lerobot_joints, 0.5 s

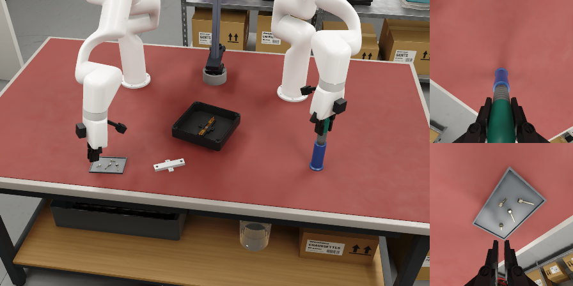R joints 31 26 -28 118 4 32 -128, 607 -313 827, 14 -16 -98, 76 65 0, 9. L joints 37 -4 -48 129 -4 54 -144, 488 420 937, 0 0 -100, -71 71 0, 30. Camera 1718 254 1869, -76 -11 -64, -15 99 0
{"right_j1.pos": 31.4, "right_j2.pos": 26.2, "right_j3.pos": -28.2, "right_j4.pos": 117.5, "right_j5.pos": 4.2, "right_j6.pos": 32.2, "right_j7.pos": -127.6, "right_grip.pos": 10, "left_j1.pos": 36.6, "left_j2.pos": -4.0, "left_j3.pos": -47.8, "left_j4.pos": 128.9, "left_j5.pos": -3.6, "left_j6.pos": 53.8, "left_j7.pos": -144.0, "left_grip.pos": 33}

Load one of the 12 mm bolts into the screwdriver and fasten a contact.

{"right_j1.pos": 29.2, "right_j2.pos": 30.3, "right_j3.pos": -25.6, "right_j4.pos": 117.9, "right_j5.pos": 5.9, "right_j6.pos": 27.5, "right_j7.pos": -128.7, "right_grip.pos": 11, "left_j1.pos": 36.6, "left_j2.pos": -4.0, "left_j3.pos": -47.8, "left_j4.pos": 128.9, "left_j5.pos": -3.6, "left_j6.pos": 53.8, "left_j7.pos": -144.0, "left_grip.pos": 0}
